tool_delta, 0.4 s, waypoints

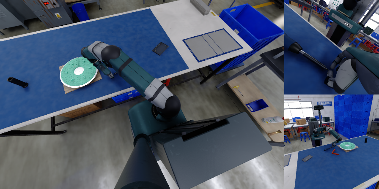R -252 694 441, 24 97 7, 59 -9 -80, 1, tips 18 35 107, 18 59 108, 6 44 72. Base. Camera 697, 0 93 36, 100 0 0

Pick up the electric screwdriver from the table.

R502502474500500500501t500500500i499500500m500500502 B500500500
